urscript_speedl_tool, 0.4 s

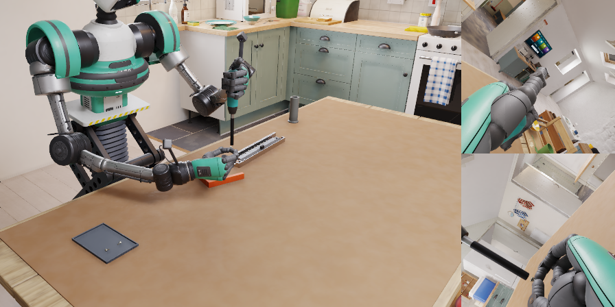R 11 513 1181, 60 -17 78, 79 -4 -61, 0, tips 18 40 106, 19 52 108, 7 45 63, -10 43 56, -22 41 51. L -36 286 1138, -75 -3 -66, -66 0 75, 0, tips 65 -96 79, 21 -45 80, 5 -43 81, -11 -36 77, -29 -50 77. Base. Camera 658, 0 41 91, 100 -1 0

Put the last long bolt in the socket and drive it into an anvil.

speedl(in_tool([0.002, 0.001, 0.000, -0.02, 0.00, -0.01]), a=5) # right
rq_move(255) # right
set_thumb([0.000, 0.000, 0.000]) # right
set_index([0.000, 0.000, 0.000]) # right
set_middle([0.000, 0.000, 0.000]) # right
set_ring([0.000, 0.000, 0.000]) # right
set_little([0.000, 0.000, 0.000]) # right
speedl(in_tool([0.003, -0.012, 0.003, 0.25, 0.01, 0.02]), a=5) # left
rq_move(255) # left
set_thumb([0.000, 0.000, 0.000]) # left
set_index([0.000, 0.000, 0.000]) # left
set_middle([0.000, 0.000, 0.000]) # left
set_ring([0.000, 0.000, 0.000]) # left
set_little([0.000, 0.000, 0.000]) # left
set_base([0.000, 0.000, 0.000])
